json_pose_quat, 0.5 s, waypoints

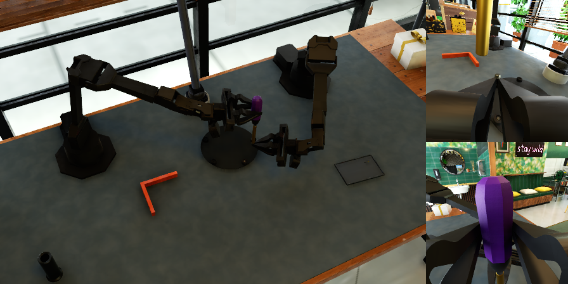R 389 35 315, 37 92 -12, 93 -37 1, 30. L 378 50 135, -57 -78 -24, -82 57 8, 2. Camera 1222 -504 1310, -59 28 -76, 43 90 0
{"right": {"position": [0.389, 0.035, 0.315], "rotation": [0.368, -0.620, -0.423, -0.550], "gripper": 0.030}, "left": {"position": [0.378, 0.050, 0.135], "rotation": [0.560, 0.387, -0.686, 0.256], "gripper": 0.002}}

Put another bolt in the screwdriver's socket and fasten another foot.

{"right": {"position": [0.386, 0.038, 0.309], "rotation": [0.370, -0.621, -0.421, -0.548], "gripper": 0.020}, "left": {"position": [0.386, 0.048, 0.143], "rotation": [0.593, 0.315, -0.689, 0.274], "gripper": 0.000}}
